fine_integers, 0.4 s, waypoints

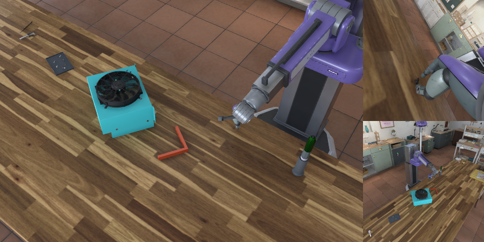R 494 -134 38, -5 7 -100, -85 -53 1, 8, tips 15 28 122, 15 67 123, 7 36 87, -9 31 78, -18 32 70. Base. Camera 1499 287 1344, -52 -37 -77, -58 81 0
49430,-13407,3781,-27184,14981,1228,822,1481,2828,12198,1505,6708,12282,656,3593,8669,-851,3091,7816,-1815,3180,7033,0,0,0

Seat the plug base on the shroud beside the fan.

48942,-13690,1678,-27185,14981,1228,836,1496,2883,12202,1503,6732,12288,657,3592,8676,-843,3068,7757,-1750,3179,7005,26,5,0
